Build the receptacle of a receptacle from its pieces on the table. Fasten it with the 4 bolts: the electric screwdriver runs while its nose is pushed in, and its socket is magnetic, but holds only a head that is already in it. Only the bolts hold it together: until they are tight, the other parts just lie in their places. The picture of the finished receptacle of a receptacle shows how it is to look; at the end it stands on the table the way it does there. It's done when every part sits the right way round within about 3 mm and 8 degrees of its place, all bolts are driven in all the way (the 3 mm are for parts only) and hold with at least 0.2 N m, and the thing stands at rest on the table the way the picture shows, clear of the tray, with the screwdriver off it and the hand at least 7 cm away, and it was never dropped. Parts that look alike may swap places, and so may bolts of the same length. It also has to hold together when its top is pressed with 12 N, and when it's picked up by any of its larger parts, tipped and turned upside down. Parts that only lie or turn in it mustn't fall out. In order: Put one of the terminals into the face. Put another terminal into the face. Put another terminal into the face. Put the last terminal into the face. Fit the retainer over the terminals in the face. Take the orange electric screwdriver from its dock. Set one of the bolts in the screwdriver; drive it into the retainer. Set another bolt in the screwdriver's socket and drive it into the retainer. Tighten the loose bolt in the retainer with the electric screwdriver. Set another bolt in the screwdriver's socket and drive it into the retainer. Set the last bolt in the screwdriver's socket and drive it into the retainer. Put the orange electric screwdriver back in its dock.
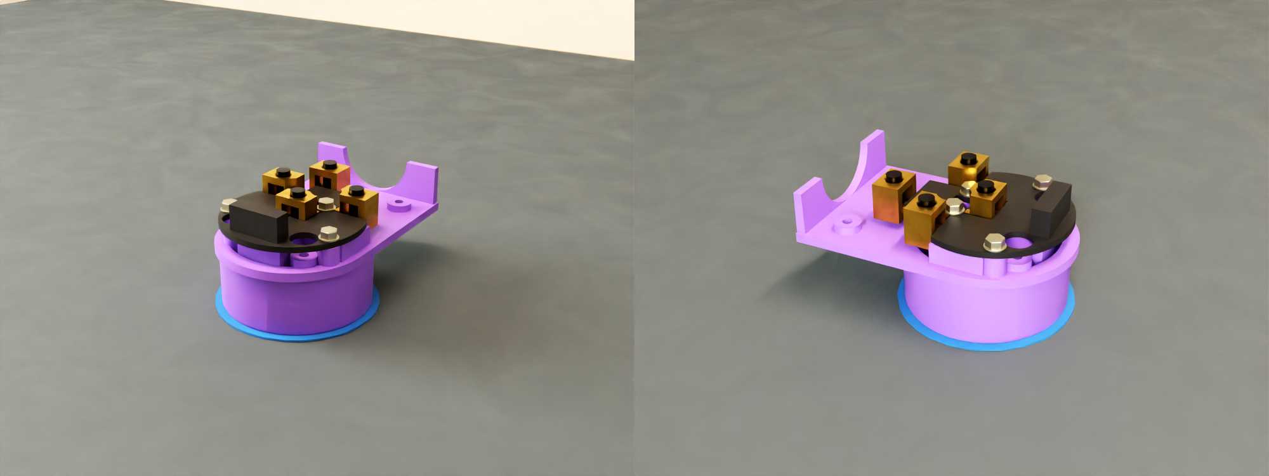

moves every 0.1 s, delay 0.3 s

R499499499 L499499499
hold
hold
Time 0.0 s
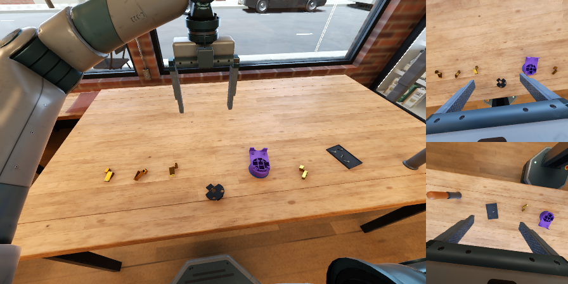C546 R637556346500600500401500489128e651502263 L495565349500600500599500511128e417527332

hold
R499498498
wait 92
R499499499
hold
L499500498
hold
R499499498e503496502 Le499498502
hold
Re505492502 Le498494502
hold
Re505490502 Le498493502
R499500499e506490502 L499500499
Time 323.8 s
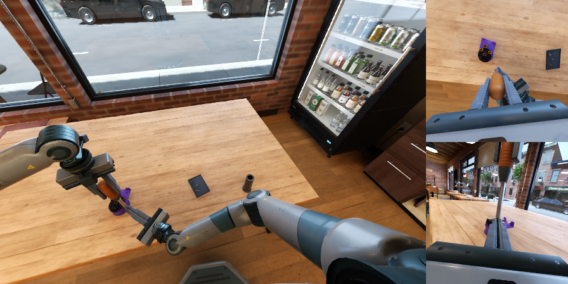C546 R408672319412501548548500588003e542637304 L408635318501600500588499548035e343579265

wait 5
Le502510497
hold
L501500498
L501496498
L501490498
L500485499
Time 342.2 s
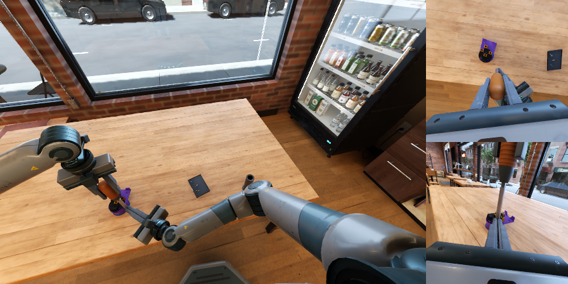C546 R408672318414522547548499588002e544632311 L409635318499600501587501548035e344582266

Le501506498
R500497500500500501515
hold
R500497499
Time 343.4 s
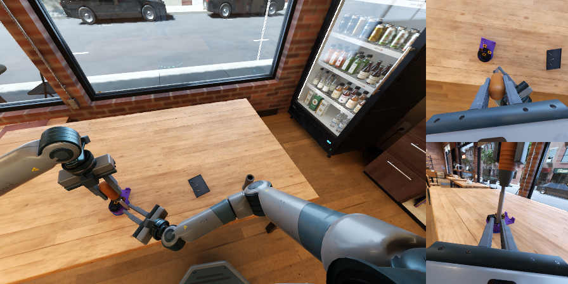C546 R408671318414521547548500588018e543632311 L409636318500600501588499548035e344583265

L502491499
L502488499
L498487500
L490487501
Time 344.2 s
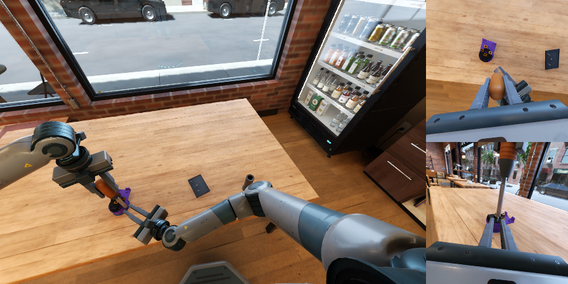C546 R408672318414521547548500588018e544632310 L407632318500600501588499548035e344581265

R477498514501491501500 L460506507
R476498515501491501500 L460506507
R475498515501490501500 L464507507
R475498515500490501500 L470509506
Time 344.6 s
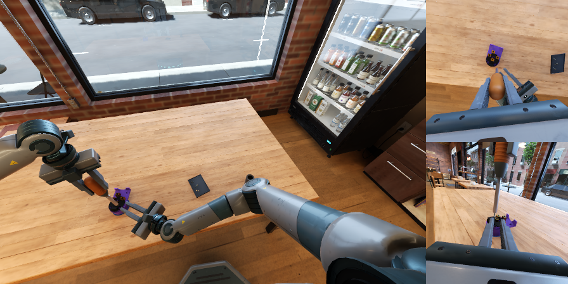C546 R403672321411520541542500591018e541630312 L396633321500600501588499548035e340578259

R477501514500491501500e481493501 L480512504
R482504512500493501500 L489515502
R488507508 L496513501
R495508505500498500500 L500508500
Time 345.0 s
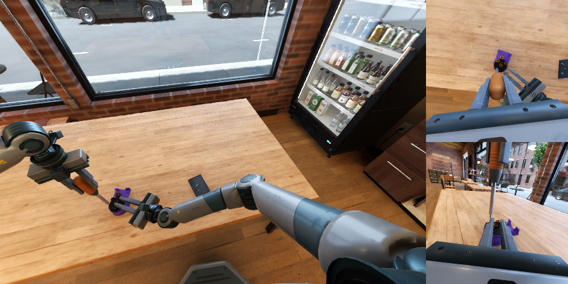C546 R395672327407519531532500595018e536627314 L384636323500600501588499548035e338575252

R499505501 L501503499
hold
hold
hold
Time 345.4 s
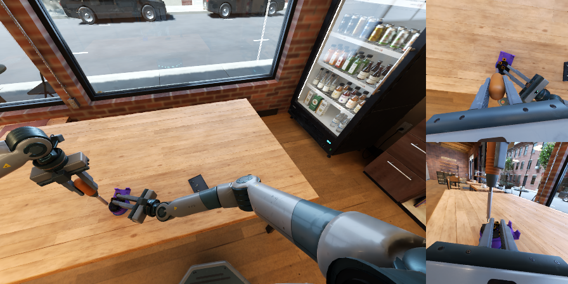C546 R390674330405518527527500596018e532627313 L382641324500600501588500548035e338575251

hold
hold
hold
hold
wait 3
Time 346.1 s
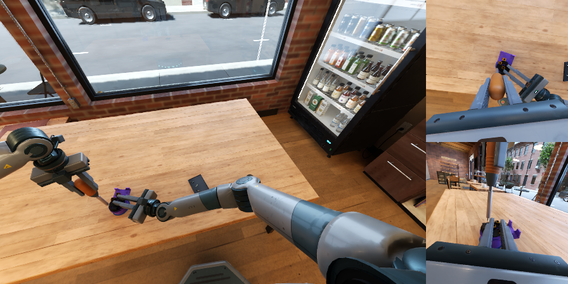C546 R390675330405518527527500596018e532627313 L382641324500600501588500548035e338575251

hold
hold
hold
hold
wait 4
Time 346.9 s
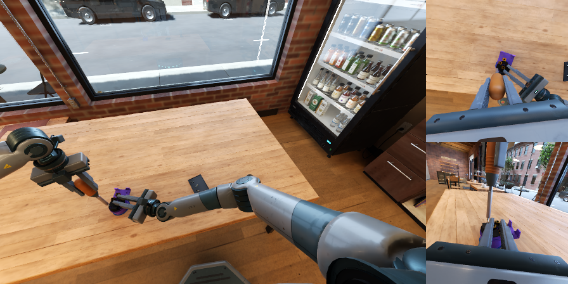C546 R390675330405518527527500596018e532627313 L382641324500600501588500548035e338575251

hold
hold
hold
hold
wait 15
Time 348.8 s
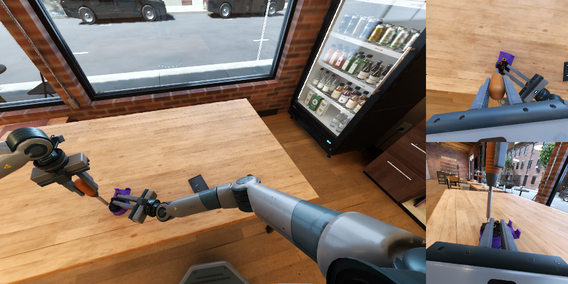C546 R390675330405518527527500596018e532627313 L382641324500600501588500548035e338575251

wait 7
L501500498
L501501498
L501502498
L501501498
hold
L501500499
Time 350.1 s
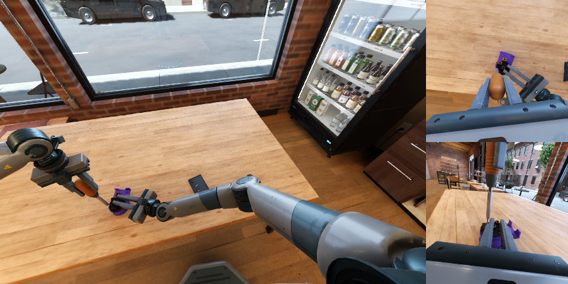C546 R390675330405518527527500596018e532627313 L382642324500600501588500548035e338576251

hold
L502500499
L502500499
hold
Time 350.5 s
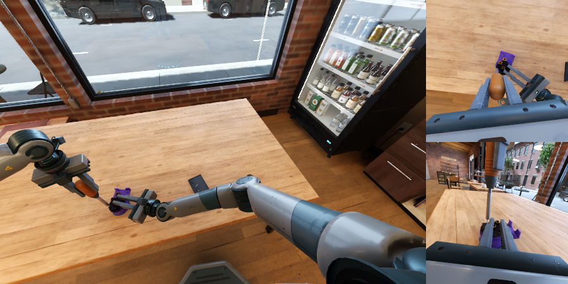C546 R390675330405518527527500596018e532627313 L382642324500600501588500548035e338576250

L501500498
L501498499
hold
hold
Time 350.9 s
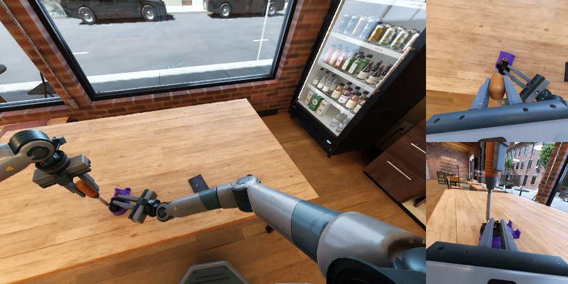C546 R390675330405518527527500596018e532627313 L382643324499600502588500548035e338576251

hold
hold
hold
hold
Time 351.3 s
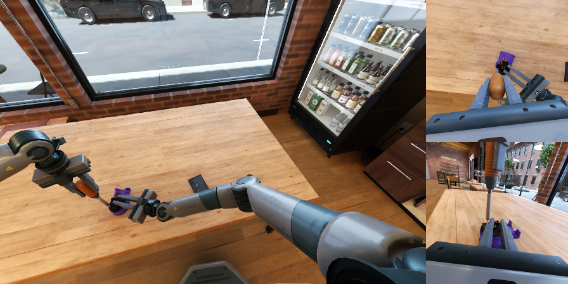C546 R390675330405518527527500596018e532627313 L382643324500600501588500548035e338576250

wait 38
L501497499
L501496499
hold
L501496498
hold
hold
hold
hold
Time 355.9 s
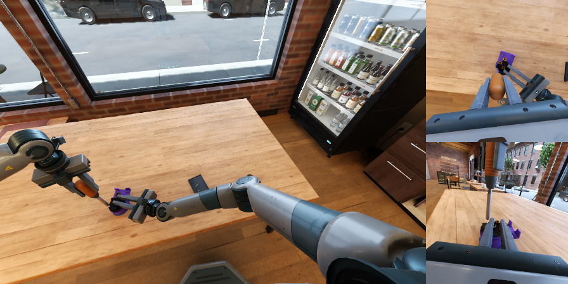C546 R390675330405518527527500596018e532627313 L382642324500600501588500548035e338576250

hold
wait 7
L502498499
L502499499
hold
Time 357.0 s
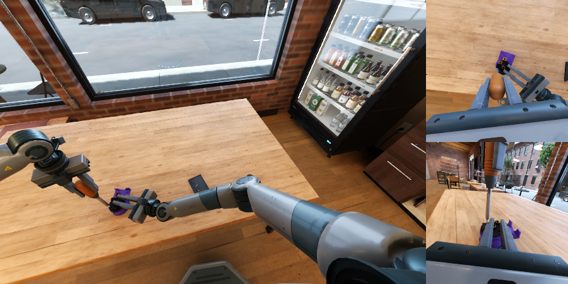C546 R390675330405518527527500596018e532627313 L382642323500600501588500548035e338576250

L501500499
hold
L501500499
hold
L501499499
L501499499
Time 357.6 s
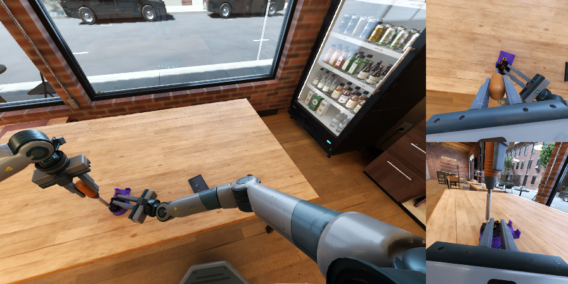C546 R390675330405518527527500596018e532627313 L382643323500600501588500548035e338576250

L501500499
hold
L501500499
L501500499
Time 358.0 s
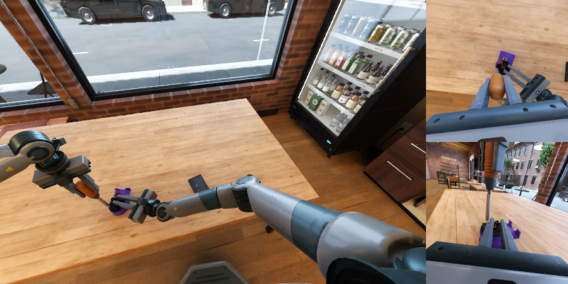C546 R390675330405518527527500596018e532627313 L382643323500600501588500548035e338576250

hold
L501500499
hold
hold
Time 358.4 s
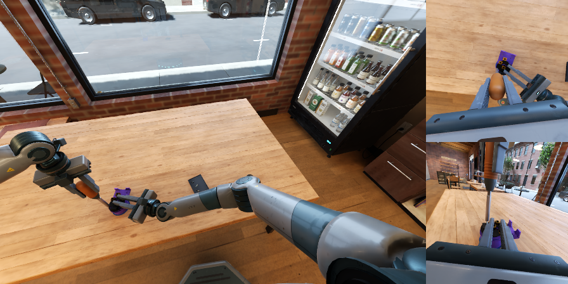C546 R390675330405518527527500596018e532627313 L382644323500600501588500548035e338576250

L501499499
hold
L501500499
hold
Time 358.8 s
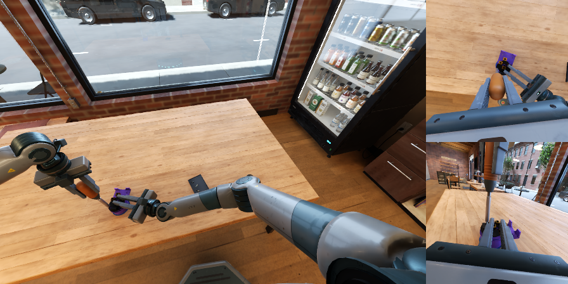C546 R390675330405518527527500596018e532627313 L382645323500600501588500548035e338576250

L501498499
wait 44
L501497499
L502497499
L502496499
hold
L502497500
hold
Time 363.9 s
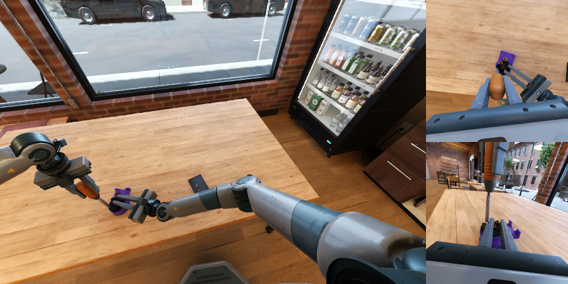C546 R390675330405518527527500596018e532627313 L382645323500600501588500548035e338576250

hold
hold
hold
hold
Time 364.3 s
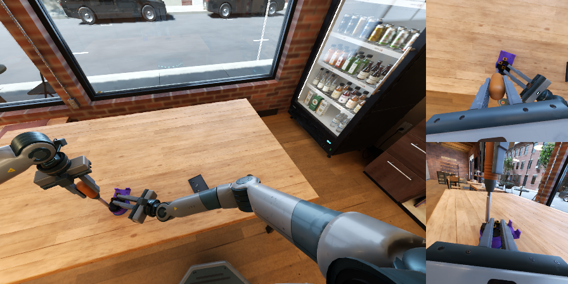C546 R390675330405518527527500596018e532627313 L382644323500600501588500548035e338576250

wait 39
L501499499
L501500499
hold
L502500499
L502501499
hold
L501502500
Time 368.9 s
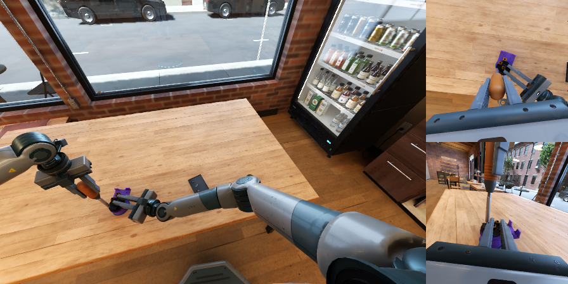C546 R390675330405518527527500596018e532627313 L382645323500600501588500548035e338577250

L501503500
L501504499
hold
L501503499
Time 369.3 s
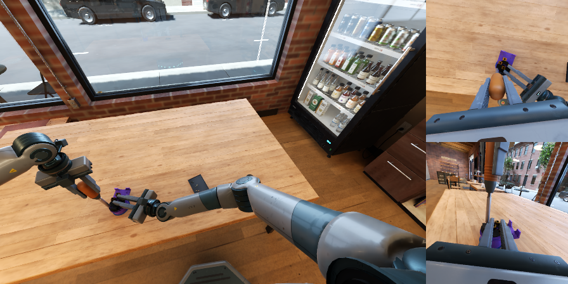C546 R390675330405518527527500596018e532627313 L382645324499600501588500548035e338577251

hold
hold
hold
hold
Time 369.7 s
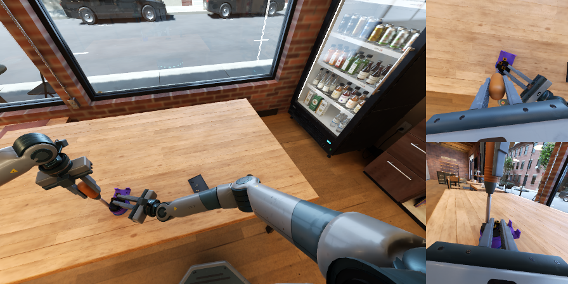C546 R390675330405518527527500596018e532627313 L382646324500600501588500548035e338577251

hold
hold
hold
hold
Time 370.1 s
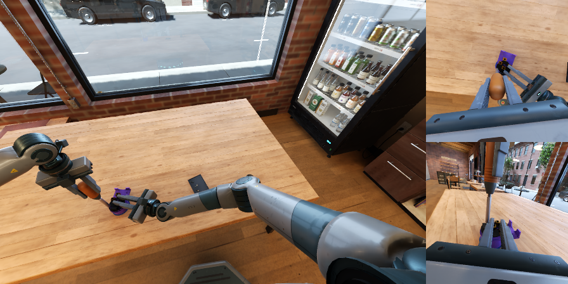C546 R390675330405518527527500596018e532627313 L382646324500600501588500548035e338577251

hold
hold
hold
hold
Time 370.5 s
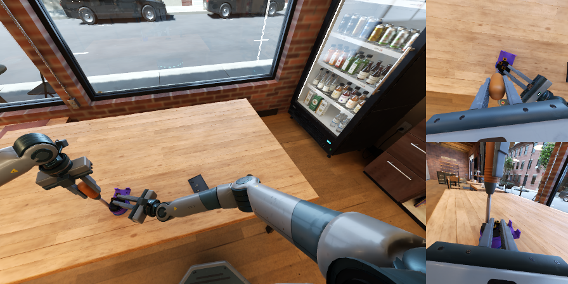C546 R390675330405518527527500596018e532627313 L382646324500600501588500548035e338577251

hold
hold
hold
hold
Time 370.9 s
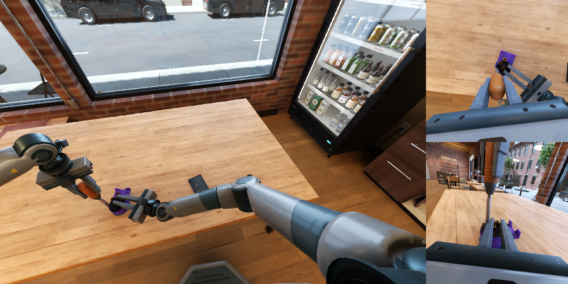C546 R390675330405518527527500596018e532627313 L382646324500600501588500548035e338577251

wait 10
R501500499
R501502499
R501503499
hold
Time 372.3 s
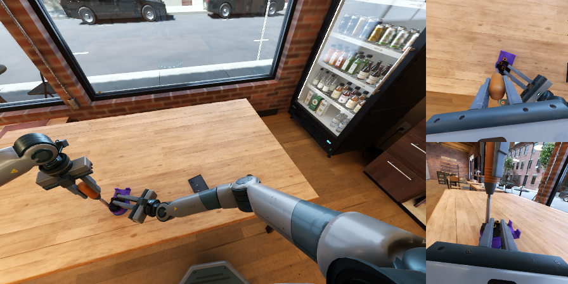C546 R390675330405518527527500596018e532627313 L382646324500600501588500548035e338577251

L501500499
L501498499
R501499500 L501495499
L501491499
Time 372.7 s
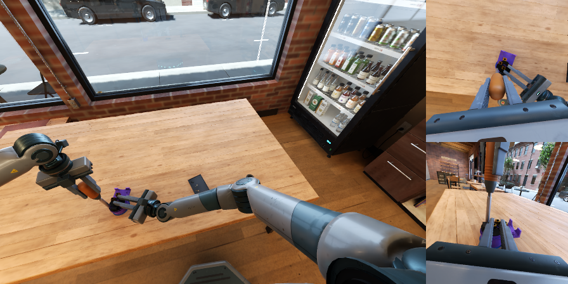C546 R390676330405518527527500596018e532628312 L382646324500600501588500548035e338577251

L501483499
R502499499 L501474499
R504497499 L501470499
R507494498 L501473498
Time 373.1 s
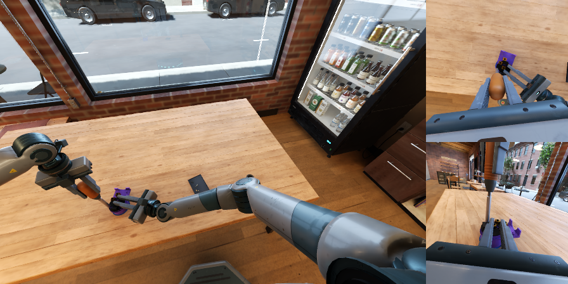C546 R390676330405518526527500596018e532628312 L382645323500600501588500548035e338577250

R514487496 L501480499
R520480494
R523478493
R521481493
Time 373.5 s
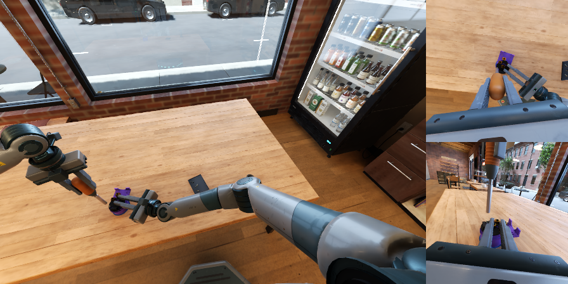C546 R392675330405518527527500596018e533628312 L382637323500600502588500548035e338574251

R514487495
R507493496
hold
hold
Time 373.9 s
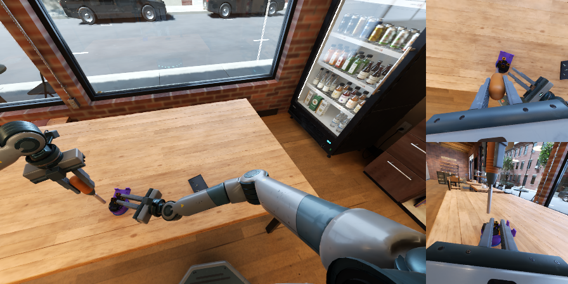C546 R398669328405518527527500596018e540625318 L382635323500600501588500548035e337574251

hold
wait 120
R505499500497501499500
R510499502492502498503
R520500507483504495500
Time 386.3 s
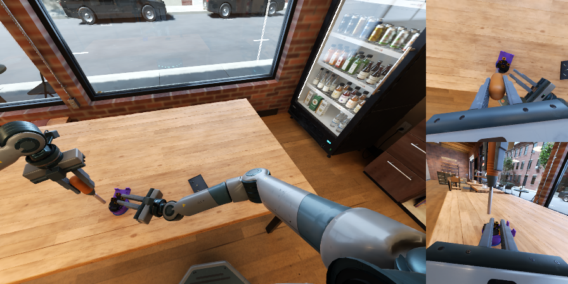C546 R399668327405518527527500596018e541624319 L382635323500600501588500548035e337574251

R530501511474507492494
R540502514465511488500 L502498499
R549504515459514486500
R554504516456518484500e516436543
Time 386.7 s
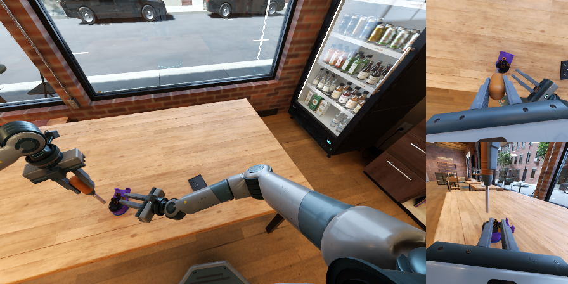C546 R402668329407524527530510595020e543622321 L382635323500600501588500548035e338574251

R557504517455521483500
R556504517457525483500
R556504516458528482497
R555504515461531481507
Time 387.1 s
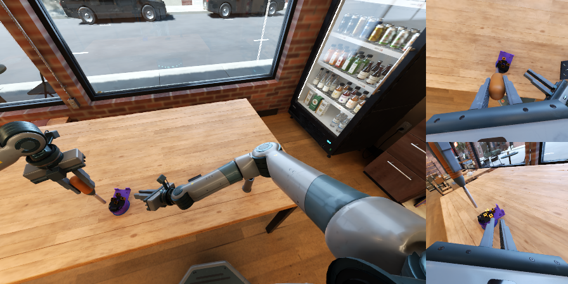C546 R417670334416549525548544576015e550607333 L382635323500600501588500548035e337574251

R556503515463533480500
R556503516466535480500
R556503517468538479505
R556503517471540479500
